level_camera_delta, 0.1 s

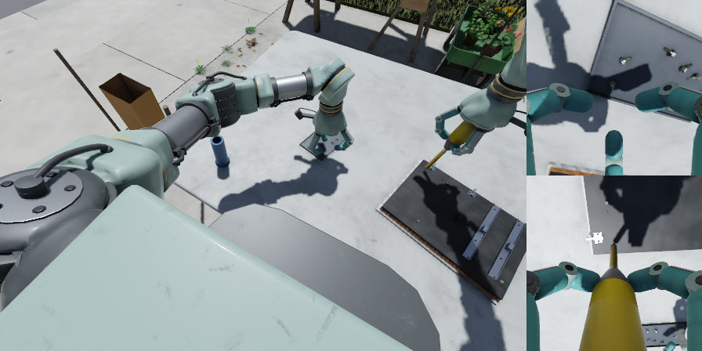R 483 462 376, 1 100 -2, -99 1 -17, 28, tips 0 -23 131, 19 11 132, -19 11 132. L 201 578 454, 16 98 -8, -9 9 99, 43, tips 0 30 133, 26 -15 133, -26 -15 133. Base. Head 30 59. Camera 1372, 0 86 52, 100 0 0

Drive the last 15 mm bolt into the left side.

R501503500500500500485t501520486i474482476m523487481 L500500500500500500499i500500500m500500500 B500500500 E499500
